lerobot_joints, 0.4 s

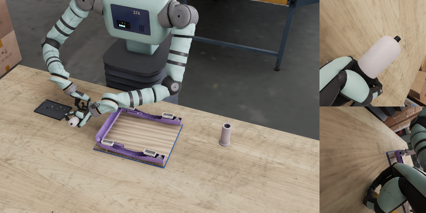R joints 27 41 -37 106 95 -77 -57, 395 -118 -1, 29 11 -95, -38 92 -1, 0, tips 17 34 90, 16 44 91, 5 38 53. L joints 36 8 -40 79 53 -35 140, 524 -124 72, 27 -95 16, -43 2 90, 0, tips 13 -31 102, 17 -37 103, 4 -35 101. Torso joints 240. Base. Camera 1477 688 1132, -71 -28 -64, -37 93 1
{"right_j1.pos": 26.6, "right_j2.pos": 41.3, "right_j3.pos": -37.3, "right_j4.pos": 105.7, "right_j5.pos": 95.2, "right_j6.pos": -77.3, "right_j7.pos": -56.7, "right_grip.pos": 0, "right_thumb_x.pos": 16.6, "right_thumb_y.pos": 34.0, "right_thumb_z.pos": 89.8, "right_index_x.pos": 15.9, "right_index_y.pos": 44.2, "right_index_z.pos": 91.1, "right_middle_x.pos": 5.4, "right_middle_y.pos": 37.6, "right_middle_z.pos": 52.8, "left_j1.pos": 35.6, "left_j2.pos": 8.4, "left_j3.pos": -40.4, "left_j4.pos": 78.7, "left_j5.pos": 53.5, "left_j6.pos": -34.6, "left_j7.pos": 140.0, "left_grip.pos": 0, "left_thumb_x.pos": 13.3, "left_thumb_y.pos": -31.3, "left_thumb_z.pos": 101.8, "left_index_x.pos": 17.4, "left_index_y.pos": -36.7, "left_index_z.pos": 103.1, "left_middle_x.pos": 3.5, "left_middle_y.pos": -35.4, "left_middle_z.pos": 100.8, "t1.pos": 240.0, "forward.pos": 0.0, "left.pos": 0.0, "turn_left.pos": 0.0}

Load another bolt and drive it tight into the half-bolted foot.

{"right_j1.pos": 26.8, "right_j2.pos": 41.0, "right_j3.pos": -37.3, "right_j4.pos": 104.9, "right_j5.pos": 95.2, "right_j6.pos": -77.2, "right_j7.pos": -57.1, "right_grip.pos": 0, "right_thumb_x.pos": 16.9, "right_thumb_y.pos": 45.8, "right_thumb_z.pos": 82.1, "right_index_x.pos": 18.4, "right_index_y.pos": 34.2, "right_index_z.pos": 85.4, "right_middle_x.pos": 5.4, "right_middle_y.pos": 37.7, "right_middle_z.pos": 53.4, "left_j1.pos": 35.1, "left_j2.pos": 7.8, "left_j3.pos": -40.0, "left_j4.pos": 79.0, "left_j5.pos": 52.2, "left_j6.pos": -35.0, "left_j7.pos": 141.0, "left_grip.pos": 0, "left_thumb_x.pos": 19.7, "left_thumb_y.pos": -48.2, "left_thumb_z.pos": 94.9, "left_index_x.pos": 14.3, "left_index_y.pos": -14.4, "left_index_z.pos": 89.0, "left_middle_x.pos": 3.7, "left_middle_y.pos": -35.2, "left_middle_z.pos": 100.9, "t1.pos": 239.9, "forward.pos": 0.0, "left.pos": -0.1, "turn_left.pos": 0.0}
